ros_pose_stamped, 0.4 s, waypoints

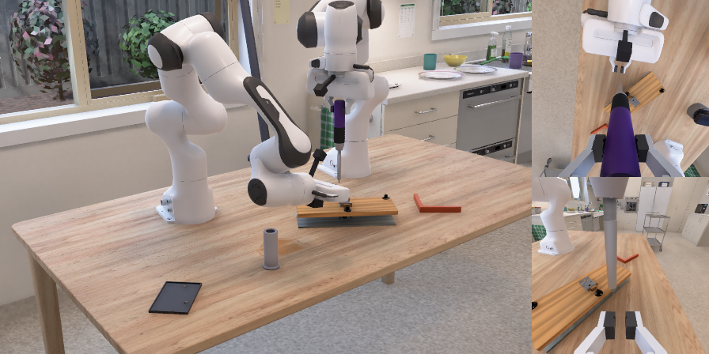R 512 -156 179, -9 98 -20, 100 9 3, 10. L 498 -117 397, 0 -1 -100, -97 -25 0, 30. Camera 1763 -1279 768, -77 55 -31, 59 81 -2
right_pose: {position: {x: 0.5122, y: -0.1562, z: 0.1790}, orientation: {x: -0.514, y: -0.579, z: -0.435, w: 0.460}}
right_gripper: {position: 0.0103}
left_pose: {position: {x: 0.4980, y: -0.1170, z: 0.3965}, orientation: {x: 0.790, y: -0.614, z: 0.004, w: 0.002}}
left_gripper: {position: 0.0304}

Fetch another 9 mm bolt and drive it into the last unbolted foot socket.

right_pose: {position: {x: 0.5105, y: -0.2059, z: 0.2052}, orientation: {x: -0.393, y: -0.712, z: -0.481, w: 0.327}}
right_gripper: {position: 0.0075}
left_pose: {position: {x: 0.4254, y: -0.1040, z: 0.3646}, orientation: {x: 0.738, y: -0.675, z: 0.004, w: 0.003}}
left_gripper: {position: 0.0000}
